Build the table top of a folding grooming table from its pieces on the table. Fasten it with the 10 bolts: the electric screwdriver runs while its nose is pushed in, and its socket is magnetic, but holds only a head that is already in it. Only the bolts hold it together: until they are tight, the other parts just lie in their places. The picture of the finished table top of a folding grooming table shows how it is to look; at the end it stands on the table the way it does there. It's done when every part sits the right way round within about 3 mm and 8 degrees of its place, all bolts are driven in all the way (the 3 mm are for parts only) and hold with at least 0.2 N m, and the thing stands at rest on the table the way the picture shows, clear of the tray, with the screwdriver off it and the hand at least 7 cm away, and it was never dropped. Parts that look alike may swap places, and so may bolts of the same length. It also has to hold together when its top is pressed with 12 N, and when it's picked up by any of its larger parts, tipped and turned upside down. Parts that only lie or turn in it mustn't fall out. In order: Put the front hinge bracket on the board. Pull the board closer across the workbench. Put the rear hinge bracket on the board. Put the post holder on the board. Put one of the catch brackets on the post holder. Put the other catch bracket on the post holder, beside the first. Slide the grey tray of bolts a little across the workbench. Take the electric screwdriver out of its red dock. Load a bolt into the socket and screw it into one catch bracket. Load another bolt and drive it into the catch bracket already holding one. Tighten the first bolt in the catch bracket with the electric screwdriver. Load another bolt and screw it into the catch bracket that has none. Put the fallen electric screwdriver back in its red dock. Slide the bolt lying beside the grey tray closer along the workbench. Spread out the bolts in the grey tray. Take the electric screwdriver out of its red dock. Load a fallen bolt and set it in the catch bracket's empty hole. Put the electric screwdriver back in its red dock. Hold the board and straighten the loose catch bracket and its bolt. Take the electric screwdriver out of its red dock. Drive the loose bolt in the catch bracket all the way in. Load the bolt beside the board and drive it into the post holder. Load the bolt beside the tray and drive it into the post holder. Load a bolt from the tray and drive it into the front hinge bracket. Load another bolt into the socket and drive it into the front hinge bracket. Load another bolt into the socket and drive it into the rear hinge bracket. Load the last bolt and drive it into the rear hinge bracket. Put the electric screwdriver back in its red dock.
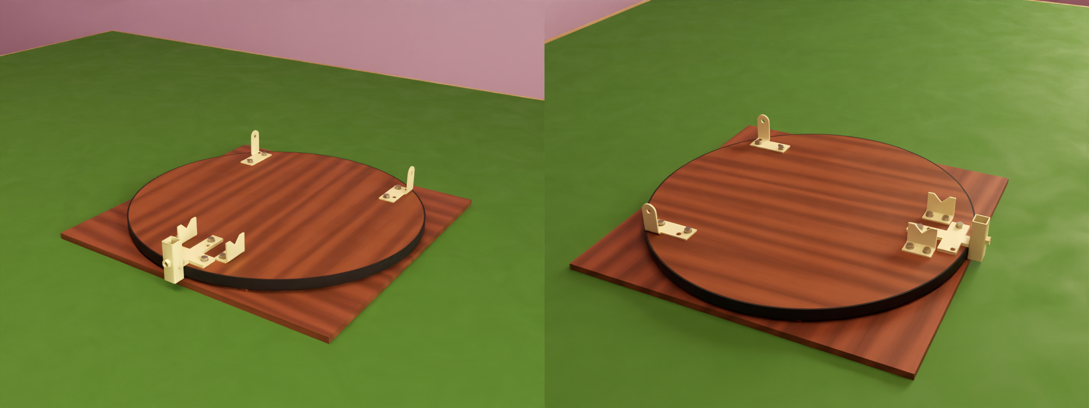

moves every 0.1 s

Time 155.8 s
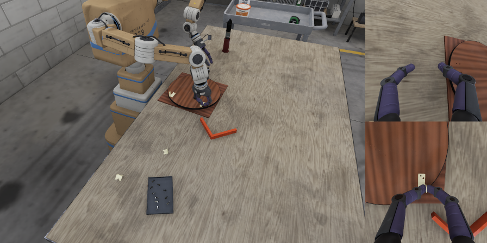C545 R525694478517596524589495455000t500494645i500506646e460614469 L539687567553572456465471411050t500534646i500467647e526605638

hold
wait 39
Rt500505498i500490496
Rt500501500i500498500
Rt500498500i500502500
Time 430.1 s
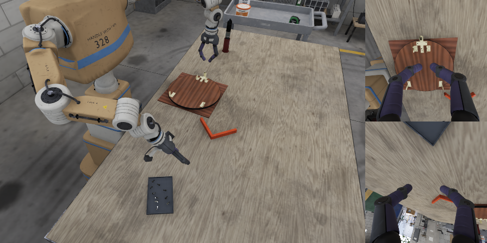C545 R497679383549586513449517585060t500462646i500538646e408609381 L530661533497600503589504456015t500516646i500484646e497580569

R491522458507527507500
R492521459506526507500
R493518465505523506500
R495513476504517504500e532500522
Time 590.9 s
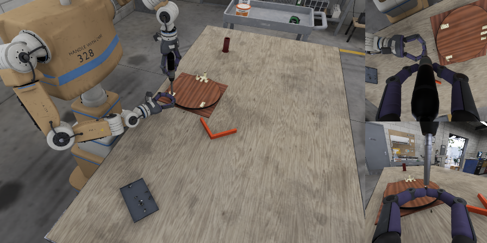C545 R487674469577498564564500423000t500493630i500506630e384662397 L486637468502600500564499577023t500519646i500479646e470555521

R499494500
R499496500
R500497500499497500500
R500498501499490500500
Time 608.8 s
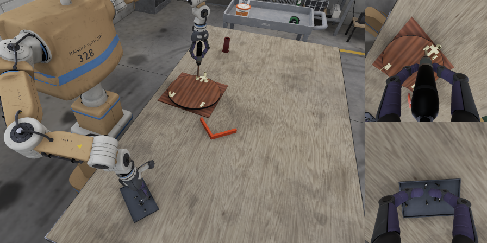C545 R463697360525596511543500410009t500487630i500512631e395618356 L519662539502600499592499540023t500519646i500479646e480572575

L498504501
L498501500
L498501500e503506497
hold
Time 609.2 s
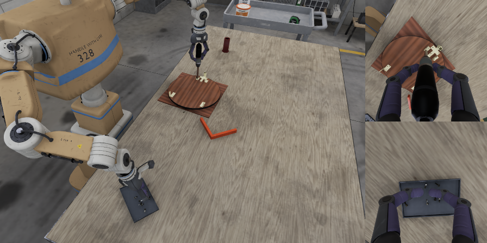C545 R463697360525596511543500410009t500487630i500512631e395618356 L519664539502600499592499540023t500520646i500479646e481574575

hold
hold
hold
hold
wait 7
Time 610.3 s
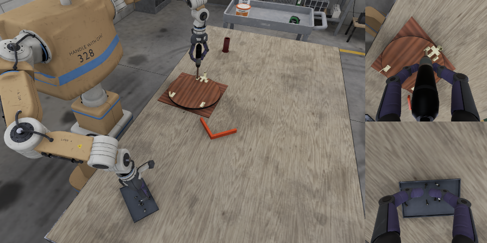C545 R463697360525596511543500410009t500487630i500512631e395618356 L519664539502600499592499540023t500519646i500479646e481574575

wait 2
L499497500
L499498500
L499499500
L499501500
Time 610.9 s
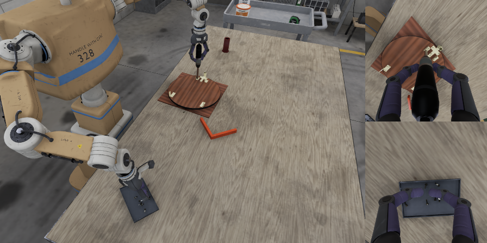C545 R463697360525596511543500410009t500487630i500512631e395618356 L519664539502600499592499540023t500519646i500479646e481574575

L499501500
L499501500
L499502500
L499503500
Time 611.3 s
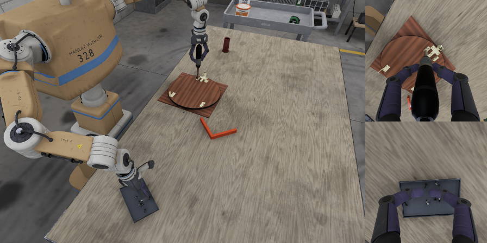C545 R463697360525596511543500410009t500487630i500512631e395618356 L519665539502600499592499540023t500519645i500479646e481575575

L499504500
L498503501
hold
hold
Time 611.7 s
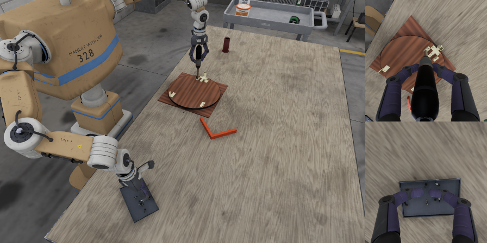C545 R463697360525596511543500410009t500487630i500512631e395618356 L519666538502600499592499540023t500519645i500479646e481575574

hold
L498502501
hold
L498502500
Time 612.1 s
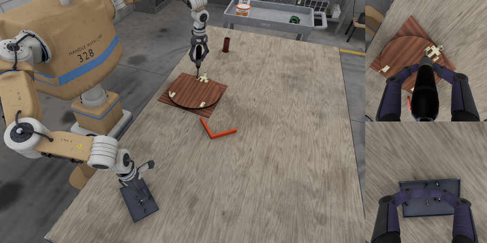C545 R463697360525596511543500410009t500487630i500512631e395618356 L519666538502600499592498540023t500519645i500479646e481575574

L499502500
hold
L498501501
hold
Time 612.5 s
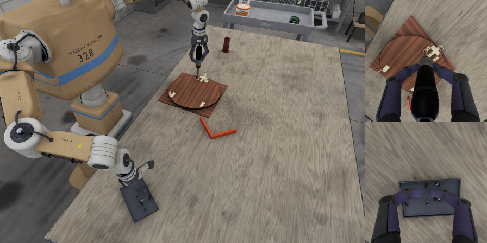C545 R463697360525596511543500410009t500487630i500512631e395618356 L519666538502600499592499540023t500519645i500479646e481575574

hold
hold
hold
hold
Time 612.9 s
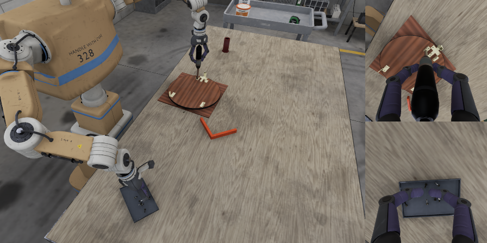C545 R463697360525596511543500410009t500487630i500512631e395618356 L519666538502600499592498540023t500519645i500479646e481575574

hold
hold
hold
hold
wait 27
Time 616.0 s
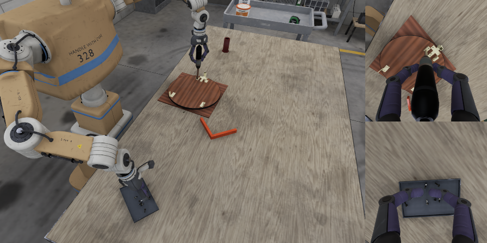C545 R463697360525596511543500410009t500487630i500512631e395618356 L519666538502600499592498540023t500519645i500479646e481575574

hold
hold
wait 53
R499499501
R500505501e503500501 L498498501
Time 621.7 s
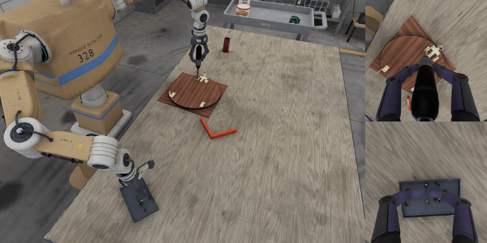C545 R463697360525596511543500410009t500487630i500512631e395618356 L519666538502600499592498540023t500519645i500479646e481575574

R500512502500501500500 L499494501
R500512502 L499486501
R499509502500501499500 L499476499
R498505501 L498474498
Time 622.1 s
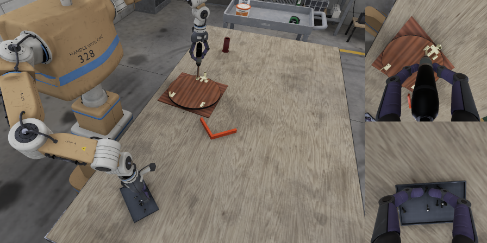C545 R463702361525596511542500409009t500487630i500512631e395620357 L520661538502600499592499540023t500519645i500479646e480573575

R498502500 L499477498
L499486499
hold
L499498500
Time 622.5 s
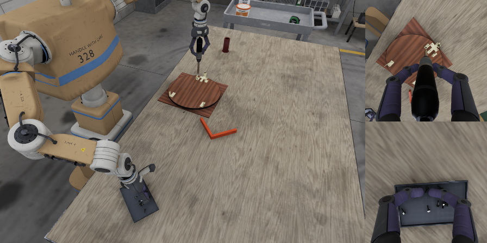C545 R463703361525596511541500409009t500487630i500512631e395621357 L520655538502600499592499540023t500519645i500479646e479570574

Rt500505500i500495500
hold
Rt500505500i500495500
Rt500504500i500495500
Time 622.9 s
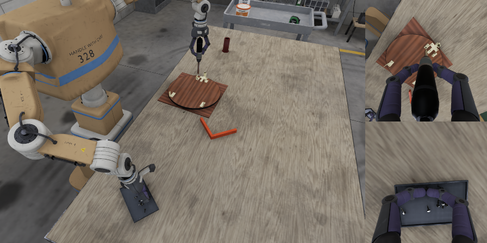C545 R463703361525596511541500409000t500492630i500508630e395621357 L520655538502600499592499540023t500519645i500479646e479570574

hold
Rt500499500i500498499
Rt500503498i500493496
Rt500506495i500489492
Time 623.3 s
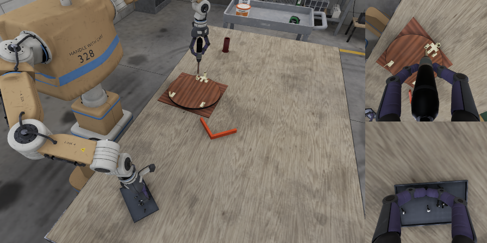C545 R463703361525596511541500409000t500492630i500507630e395621357 L520655538502600499592499540023t500519645i500479646e479570574

Rt500508495i500487492
hold
hold
hold
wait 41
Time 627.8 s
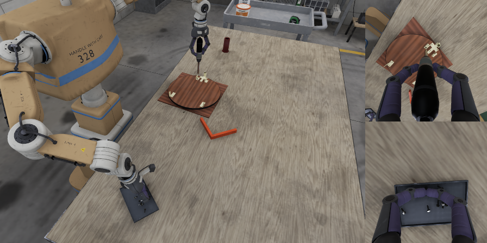C545 R463703361525596511541500409000t500493630i500507630e395621357 L520655538502600499592499540023t500519645i500479646e479570574

R499498501 L496496496
R499496501 L492495489500502500500
R500491502 L487492478500503500500
R500485503500499499500 L483490468500504500500
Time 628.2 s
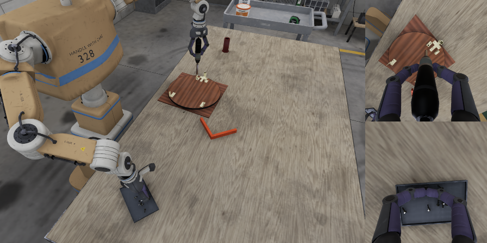C545 R463702361525596511541500409000t500493630i500506631e395620357 L518654534502600499592499539023t500519646i500479646e480569572

R503481510501497496500 L479489462500506501500e504490475
R506478518502496494500 L476488459500507501500
R510479528504495491500 L475487458500506500500
R514481536505493488500 L475487457500506500500e500489467
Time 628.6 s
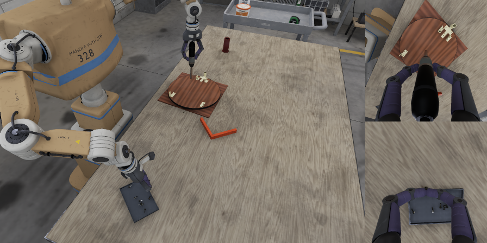C545 R466694367531594514545498411000t500493630i500506631e392618355 L509650517501600499595499530023t500519645i500479646e481565561

R515484540506492486500 L476486456499507500500e495484463
R515486541507492486500 L476485456499507501500
R515487541508492485500 L475485456500507501500
R515487540508493485500 L476487457500506500500
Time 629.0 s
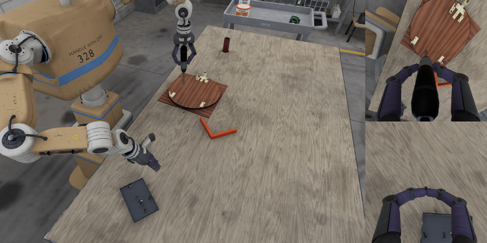C545 R473688384547584527555496416000t500493630i500506631e388623355 L499644497501600499598499521023t500519645i500479646e479559545

R515488541508493485500 L476488458499506500500
R515489542509494486500e499513506 L477488459499506500500e487493462
R512489543510495486500 L480487462500506500500
R508490543510495486500 L482487466500506500500
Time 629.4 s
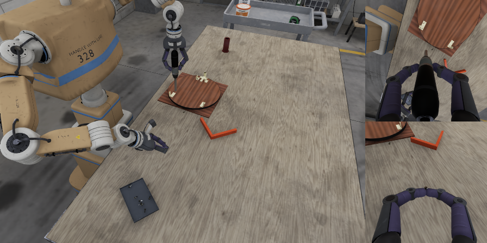C545 R480682405561566544562494422000t500493630i500506631e386629357 L488639476501600500599499510023t500519645i500479646e474556528

R504492543510496486500 L486491475499504500500
R501495545511497486500 L491494484499502500500
R499497546511497487500 L495496494
R496497548511498487500 L498497499499501500500
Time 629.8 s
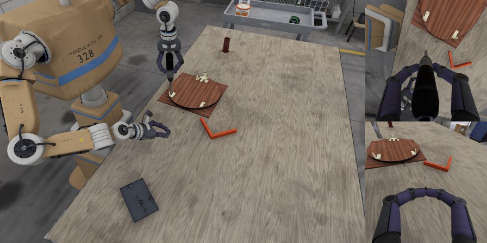C545 R482680422568548555565494424000t500493630i500506631e383639363 L484637467501600499600499506023t500519645i500479646e470556521

R496497547511499487500
R497497546512500487500e495526525
R497498547513501488500
R498497546512501488500
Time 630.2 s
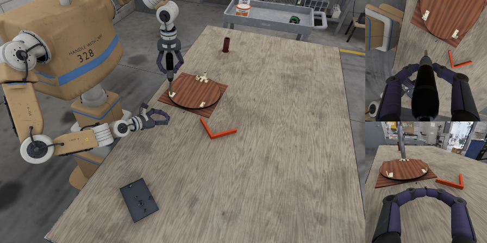C545 R480678445575522563565496424000t500493630i500506631e380651374 L484637467501600499600499505023t500519645i500479646e470555521

R500497545511502489500
R502498541510502491500
R505499536508502493500
R510499530505502496500
